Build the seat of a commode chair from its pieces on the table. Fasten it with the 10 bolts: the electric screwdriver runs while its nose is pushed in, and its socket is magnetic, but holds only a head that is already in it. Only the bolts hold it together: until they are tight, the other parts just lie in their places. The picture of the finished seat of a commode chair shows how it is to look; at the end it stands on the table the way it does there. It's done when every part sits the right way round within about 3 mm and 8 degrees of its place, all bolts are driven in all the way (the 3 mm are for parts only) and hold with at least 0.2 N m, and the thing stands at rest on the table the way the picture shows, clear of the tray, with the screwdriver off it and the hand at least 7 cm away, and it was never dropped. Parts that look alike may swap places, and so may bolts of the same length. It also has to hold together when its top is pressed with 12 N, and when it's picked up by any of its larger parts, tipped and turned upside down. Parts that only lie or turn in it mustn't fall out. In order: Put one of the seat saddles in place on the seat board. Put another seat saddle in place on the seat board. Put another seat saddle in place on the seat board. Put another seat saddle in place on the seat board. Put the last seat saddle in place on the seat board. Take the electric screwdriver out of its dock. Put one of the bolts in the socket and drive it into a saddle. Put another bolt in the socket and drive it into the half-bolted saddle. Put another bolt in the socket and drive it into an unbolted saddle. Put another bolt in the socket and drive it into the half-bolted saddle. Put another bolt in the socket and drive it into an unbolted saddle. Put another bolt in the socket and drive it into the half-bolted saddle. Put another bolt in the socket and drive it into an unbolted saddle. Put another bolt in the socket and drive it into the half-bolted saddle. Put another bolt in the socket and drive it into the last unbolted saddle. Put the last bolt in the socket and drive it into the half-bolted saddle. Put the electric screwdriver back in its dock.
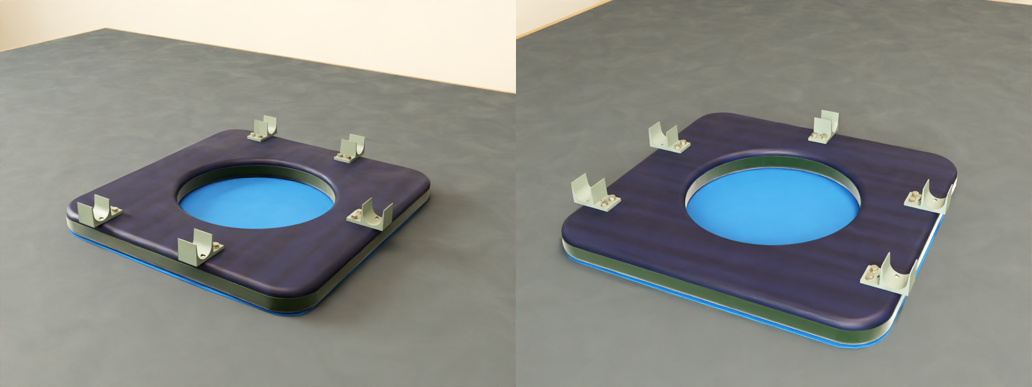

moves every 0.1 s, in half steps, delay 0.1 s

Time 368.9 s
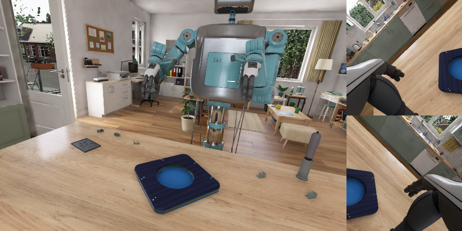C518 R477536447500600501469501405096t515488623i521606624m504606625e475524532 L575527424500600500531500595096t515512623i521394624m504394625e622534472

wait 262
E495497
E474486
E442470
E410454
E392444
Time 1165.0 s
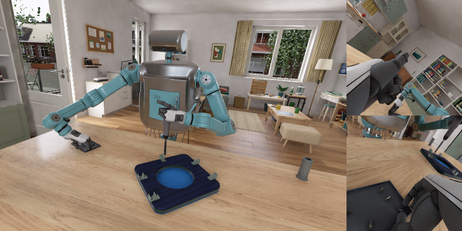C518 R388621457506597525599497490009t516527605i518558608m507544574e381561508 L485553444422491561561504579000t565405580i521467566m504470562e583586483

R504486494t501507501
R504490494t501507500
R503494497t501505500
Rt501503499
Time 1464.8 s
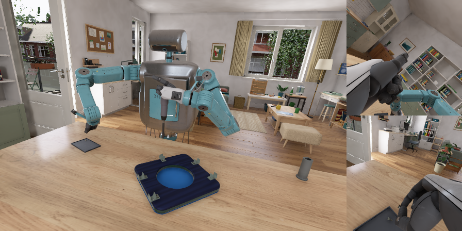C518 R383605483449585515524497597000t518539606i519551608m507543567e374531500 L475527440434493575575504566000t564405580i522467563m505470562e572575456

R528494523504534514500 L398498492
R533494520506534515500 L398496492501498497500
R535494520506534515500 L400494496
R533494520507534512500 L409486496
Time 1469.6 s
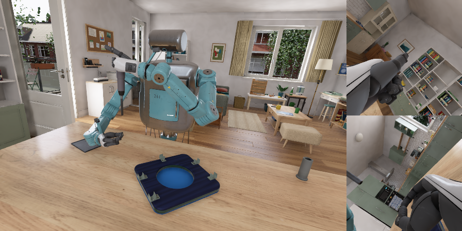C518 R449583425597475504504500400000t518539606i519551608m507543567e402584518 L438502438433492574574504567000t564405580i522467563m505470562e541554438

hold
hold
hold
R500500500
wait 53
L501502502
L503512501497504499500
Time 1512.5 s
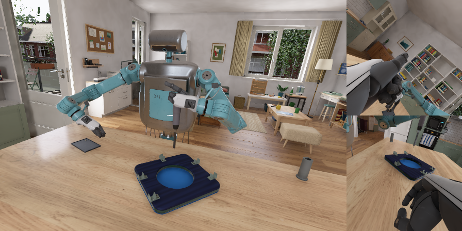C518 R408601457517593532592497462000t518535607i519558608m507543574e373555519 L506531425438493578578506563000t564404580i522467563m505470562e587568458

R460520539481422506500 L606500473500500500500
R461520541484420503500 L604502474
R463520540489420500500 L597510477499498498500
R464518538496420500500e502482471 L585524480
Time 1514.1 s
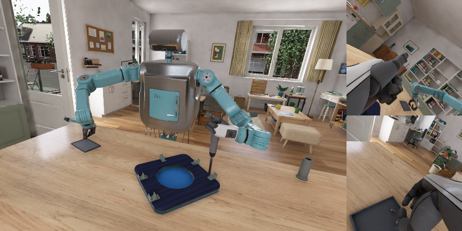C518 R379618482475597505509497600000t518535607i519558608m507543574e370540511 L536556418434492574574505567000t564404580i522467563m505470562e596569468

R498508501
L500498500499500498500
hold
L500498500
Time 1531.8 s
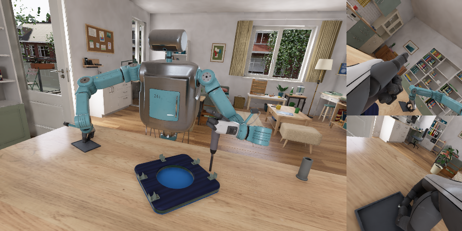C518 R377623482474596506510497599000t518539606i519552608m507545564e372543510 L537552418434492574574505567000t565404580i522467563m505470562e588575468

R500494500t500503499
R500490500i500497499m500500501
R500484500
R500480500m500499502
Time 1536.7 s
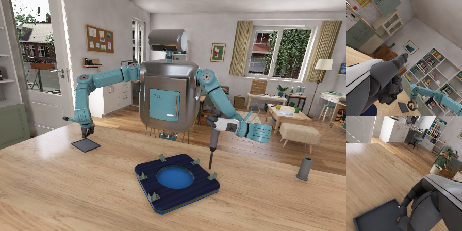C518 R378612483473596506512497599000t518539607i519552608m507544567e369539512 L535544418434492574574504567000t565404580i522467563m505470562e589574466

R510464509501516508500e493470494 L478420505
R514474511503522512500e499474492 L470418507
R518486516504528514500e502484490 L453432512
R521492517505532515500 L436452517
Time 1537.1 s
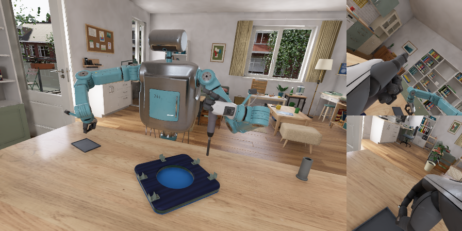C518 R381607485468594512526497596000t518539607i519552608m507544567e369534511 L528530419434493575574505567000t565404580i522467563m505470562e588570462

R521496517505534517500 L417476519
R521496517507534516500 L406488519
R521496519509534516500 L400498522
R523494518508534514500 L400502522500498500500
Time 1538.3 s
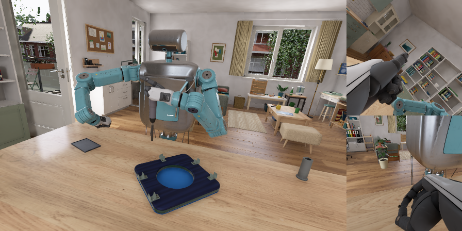C518 R400602495466574559585498552000t518539607i520552608m507544567e371538508 L467527432434491575574504567000t565404580i522467563m505470562e558577454

R543492509517532508500t500502499 L398496521
R542492506517534508500 L401492519e447478479
R544492500516534506500 L416478517e461466471
R545492493515534504500 L435458511499498498500e475452458
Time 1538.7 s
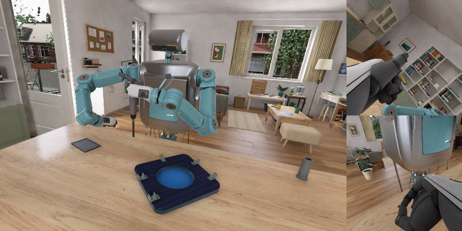C518 R410600497478564574595498530000t518539607i520552608m507544567e372539508 L447524437434491575575504566000t565404580i522467563m505470562e546573450

R547492488517534504500 L455434507e482444453
R549490483519534503500 L467420506e491432449
R550490480518534501500 L478418505e493430455
R552490479518534501500 L486430504
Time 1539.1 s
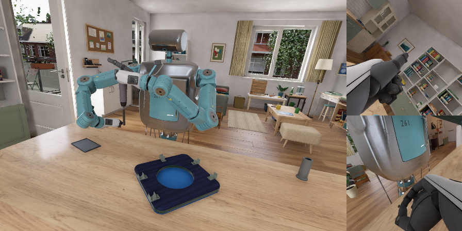C518 R421598494496553585600498506000t518539607i520552608m507544567e373542506 L439509438434491574574504567000t565404580i522467563m505470562e543559441

R552490479518534501500 L490450502502500499500
R550490480517534499500 L495468502
R548490479516536497500 L498484501
R547490477516536497500
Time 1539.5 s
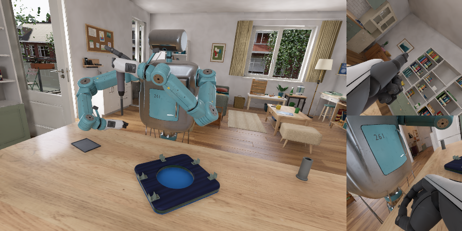C518 R432595489518542589598499481000t518539607i520552608m507544567e374545506 L438502439434490574574503567000t565404580i522467563m505470562e541554438

R544490470517534495500
R539492463516534493500e506524508
R533492457516534493500e506534515
R529490452516534493500e509538516
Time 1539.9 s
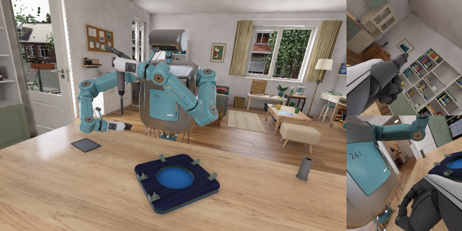C518 R442593482542529586590499457000t518539607i520552608m507544567e375550508 L438502439434490574574503567000t565404580i522467563m505470562e541555438

R529490448516534491500e513540514
R529490446513534490500e515540515
R529492448513534490500e517542519
R528490450515536489500e518542521
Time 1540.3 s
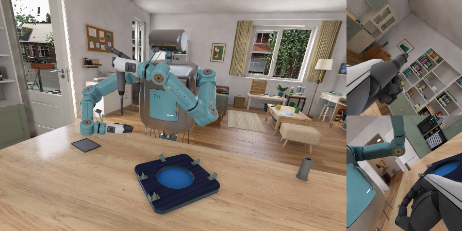C518 R449590468565515574575499434000t518539607i520552608m507544567e379558511 L438502439434490574574503567000t565404580i522467563m505470562e541554438

R528490450514536487500e519542522
R523490448511534486500e520542522
R515492445511534486500e524542520
R506492443511534486500e527542521
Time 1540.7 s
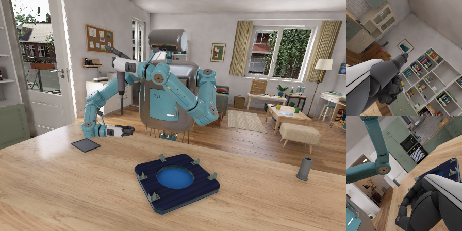C518 R454588458581504559559499419000t518539607i520552608m507544567e383567515 L438502439434490574574503567000t565404580i522467563m505470562e541555438

R497492443509536485500e530540519
R491492440508536483500e531540517
R491490439506534484500e537540514
R489492439506534484500e542540512
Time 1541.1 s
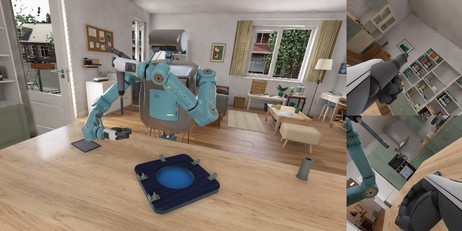C518 R453585442594490534534499406000t518539607i520552608m507544567e390575518 L438502439434490574574503567000t565404580i522467563m505470562e541555438

R489494441505534482500
R490496443505534482500e542532506
R490496448504532485500
R491496456503526488500
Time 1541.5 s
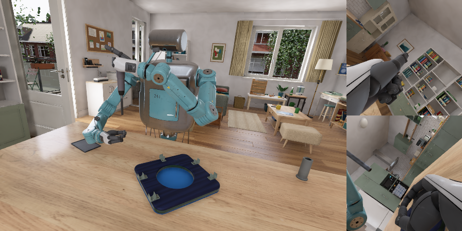C518 R451584431597479513513500401000t518539607i520552608m507544567e398582519 L438502439434490574574503567000t565404580i522467563m505470562e541555438

R493496470500518491500
R496496482499512494500
R499498492
hold
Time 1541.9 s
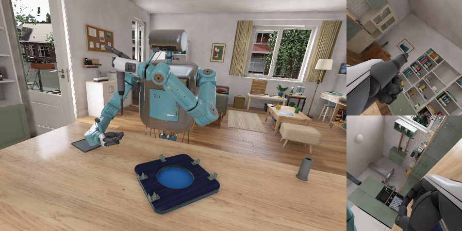C518 R450583426596474504504500400000t518539607i520552608m507544567e401584519 L438502439434490574574503567000t565404580i522467563m505470562e541555438

R500500500i500498499
hold
hold
hold
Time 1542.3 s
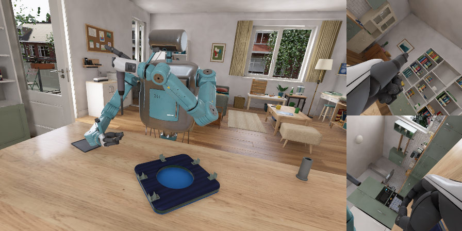C518 R450583426596474504504500400000t518539607i519552608m507544567e401583519 L438502439434490574574503567000t565404580i522467563m505470562e541555438

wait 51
L500502500497498499500
L499510498497492499500
L498522495499484498500e522508501
L495536489499476498500
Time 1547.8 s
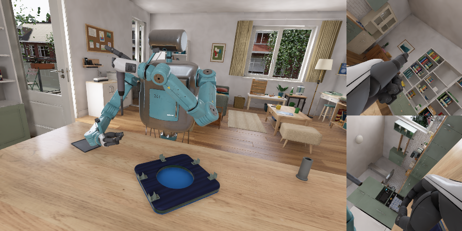C518 R450583426596474504504500400000t518539607i519552608m507544567e401583519 L437504438429491570570503571000t565404580i522467563m505470562e543556438

L494544487497470499500
L494548487498466501500
L493548490500466500500
L493544490500472500500
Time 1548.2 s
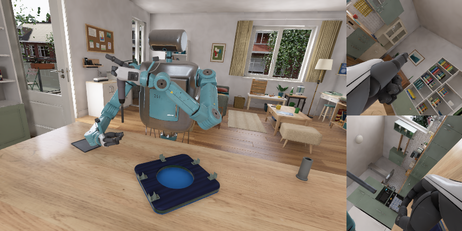C518 R450583426596474504504500400000t518539607i519552608m507544567e401583519 L436513435417491555555504584000t565404580i522467563m505470562e545564444

L496536491497480499500
L498524496
L500514500
hold
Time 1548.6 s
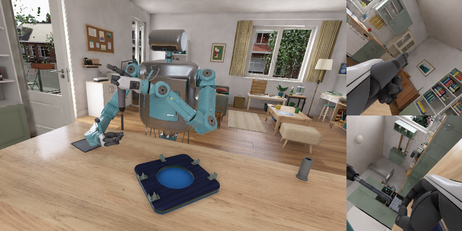C518 R450583426596474504504500400000t518539607i519552608m507544567e401583519 L435520433411491545544504589000t565404580i522467563m505470562e544570448

hold
L500500500
hold
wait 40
L499504503
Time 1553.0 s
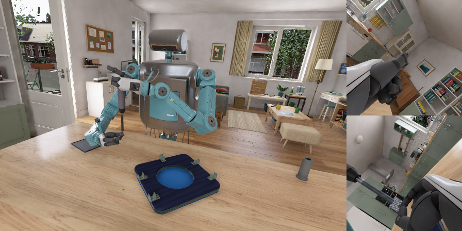C518 R450583426596474504504500400000t518539607i519552608m507544567e401583519 L435521433411491545544504589000t565404580i522467563m505470562e544571449

L499510503
L499510503
L500510500
L500508500
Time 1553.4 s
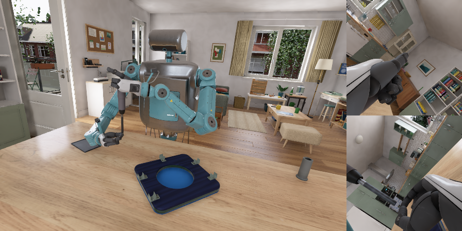C518 R450583426596474504504500400000t518539607i519552608m507544567e401583519 L434523434411491545544504589000t565404580i522467563m505470562e545572449

L500506500501500497500
hold
L500502500
hold
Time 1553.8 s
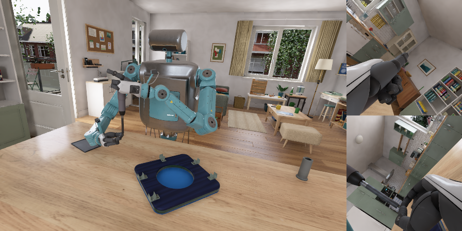C518 R450583426596474504504500400000t518539607i519552608m507544567e401583519 L434524433411491545544503589000t565404580i522467563m505470562e545572450

L500502500
L500502504499504498500
L501502506500510500500e520480480
Rt501503498 L502500505498514501500
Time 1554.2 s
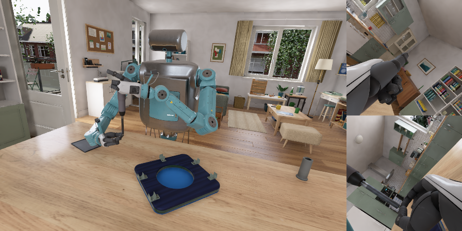C518 R450583426596474504504500400000t518539607i519552608m507544567e401584519 L435524434413491549549504587000t565404580i522467563m505470562e547570448

L503500501499512498500
Ri500499499 L502500499499502498500
L499500498500494500500
L498500496500490500500
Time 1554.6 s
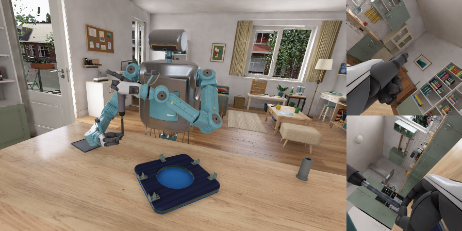C518 R450583426596474504504500400000t518540606i519552608m507544567e402583519 L435524434413491549549504587000t565404580i522467563m505470562e549568446

L498500496500488500500
L498500496500486500500
L497502497500488500500
R500498500
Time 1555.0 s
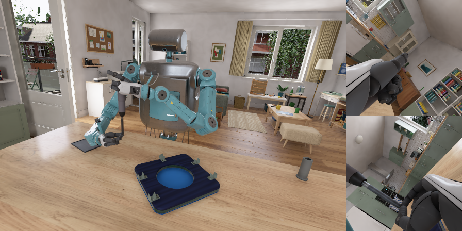C518 R450583426596474504504500400000t518540606i519552608m507544567e401583519 L434525433410491542542504591000t565404580i522467563m505470562e545573451

L500500500499504498500
Rt501502499 L503496501499508498500
L503494501500508500500
L503492503500506500500
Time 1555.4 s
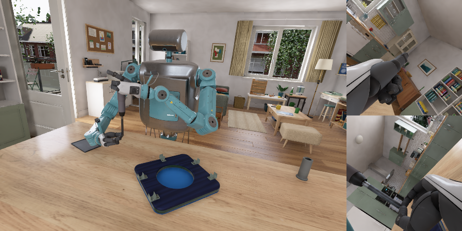C518 R450583426596474504504500400000t518540606i519552608m507544567e401583519 L434524433411491545545504589000t565404579i522467563m505470562e546571449

L503490501
hold
hold
hold
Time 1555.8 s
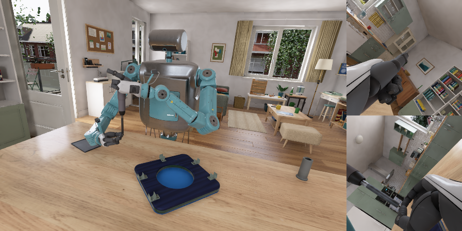C518 R450583426596474504504500400000t518540606i519552608m507544567e401583519 L435523433412491547546504588000t565404579i522467563m505470562e547570448

hold
hold
hold
hold
hold
hold
hold
hold
hold
Ri500498499
hold
hold
Rt499502499
hold
hold
Rt500502499
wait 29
Rt500501499
Rt500501500i500499500
Rt500499500i500501500
Rt500498500i500502500
Rt500497500i500503500
Rt500496500i499506500m500500502
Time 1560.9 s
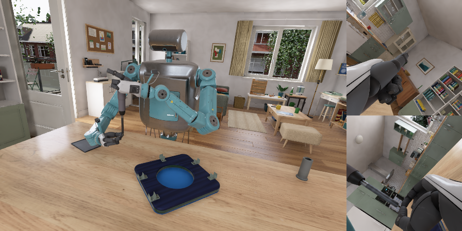C518 R450583426596474504504500400000t518538606i519554608m507544567e401583519 L435523433412491547546504588000t565404579i522467563m505470562e547570448

Rm500500505
Rm500500502
Rm499500502
Rm499500502
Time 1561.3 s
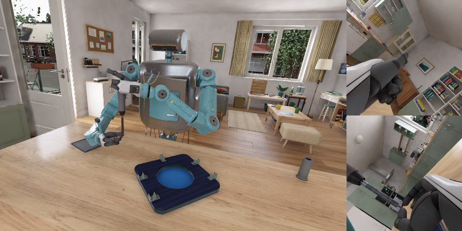C518 R450583426596474504504500400002t517535606i518559608m506544572e401583519 L435523433412491547546504588000t565404579i522467563m505470562e547570448

hold
R498502501m500500502 L501498502
R494504501m500500502 L501494502
R487506501 L498488501
R477508502500502504500t500495501i499505500 L498486501
R462512508499502513500t500494501 L503490501499502498500
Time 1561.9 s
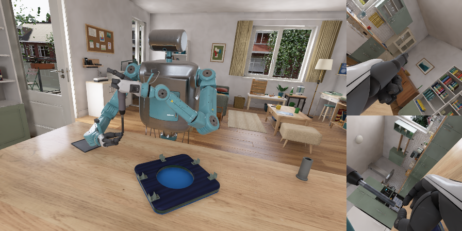C518 R448584426597474504504500400002t517534606i518560608m506543574e401583519 L435522434412491547546504588000t565404579i522467563m505470562e546569447

R446512515500504524500t500496500 L509502500499506498500
R434506524501504537500 L519522498497510499500
R426504530499506548500 L534536494497514499500e571470478
R420500533501508556500 L554540489499516498500
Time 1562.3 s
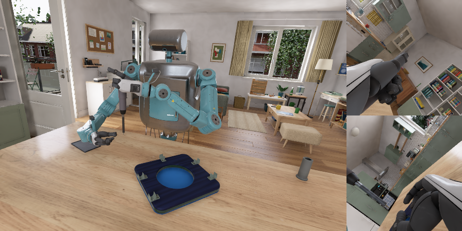C518 R434587431600500500500500400009t517530607i518564608m506543574e389577526 L439525434415492553552504585000t565404579i522467563m505470562e554566445

R418498536502508560500 L576532484499512498500
R418498536502508560500 L592518481499508498500
R418498536502508560500 L599506481499506498500
R422500536504508559500 L603500481499506498500t496498500
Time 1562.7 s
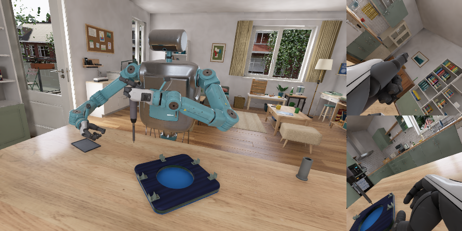C518 R418588437592538495494501400009t517530607i518564608m506543574e373561537 L454530430418492557557504582000t565404579i522467563m505470562e574561445

R424500536504508559500 L605500480499506498500t495498499
R424500536507508560500 L608500481500506500500
R424500536507508560500 L606500482498506501500t496498499
R424502536509508560500 L605500485497506499500t496498499
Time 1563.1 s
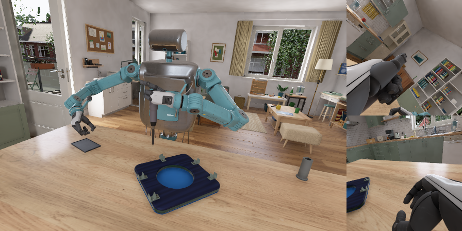C518 R399590446563578492487501401009t517530607i518564608m506543574e365544545 L479530426420492560560504580000t559402579i522467563m505470562e587564454

R423502534509508560500 L602500484499506498500t496498499
R422502532511508561500 L601498482500506500500
R429504531512508558500 L602498479500506500500e542488532
R436506528510508552500 L603500481497506499500
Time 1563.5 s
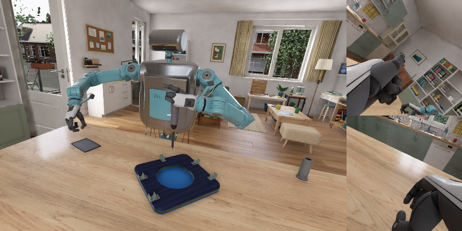C518 R381591453524597496480501402009t517530607i518564608m506543574e363534550 L500530422422492562562503578000t556400578i522467563m505470562e597562462

R448506525508506542500 L604500483497506499500
R464504518507504530500 L604500483499506498500
R478502510505502517500 L599502483500508500500e517496514
L591516484500510500500
